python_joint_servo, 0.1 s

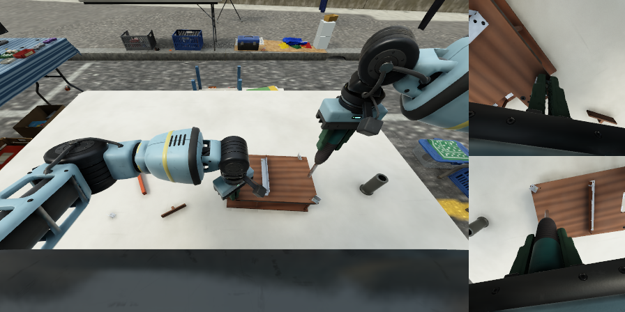R joints 109 51 -78 112 -86 101 62, 446 -243 289, -1 -1 -100, 0 100 -1, 32. L joints 90 15 -91 101 70 -88 125, 398 2 96, 0 0 -100, -62 79 0, 6. Torso joints 459. Base. Camera 156 0 609, 62 0 -78, 0 -100 0
right.servo_j([1.898, 0.891, -1.357, 1.959, -1.501, 1.766, 1.076])
right.gripper.move(0.032)
left.servo_j([1.572, 0.254, -1.589, 1.769, 1.220, -1.534, 2.187])
left.gripper.move(0.006)
torso.move(0.459)
base.move(0.000, 0.000, 0.000)

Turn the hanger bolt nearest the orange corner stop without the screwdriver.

right.servo_j([1.898, 0.892, -1.355, 1.959, -1.500, 1.765, 1.076])
right.gripper.move(0.000)
left.servo_j([1.582, 0.256, -1.601, 1.771, 1.228, -1.523, 2.041])
left.gripper.move(0.000)
